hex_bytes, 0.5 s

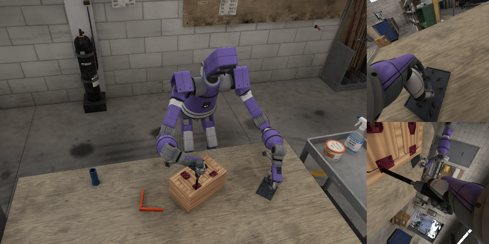R 139 1091 867, 52 37 -78, 80 11 59, 0, tips 65 96 79, 21 30 73, 6 27 61, -11 24 59. L 552 1350 1034, -26 96 -5, -17 1 99, 7, tips 18 -31 106, 18 -63 107, 6 -43 74, -10 -41 66. Base. Camera 1386, 2 64 77, 100 -3 0

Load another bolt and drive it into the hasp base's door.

6B67D57677FA825801FFF8008008007FD80081C8008008008037FA80C800800800800800800ECC800800800800800800800800800800800800800800800
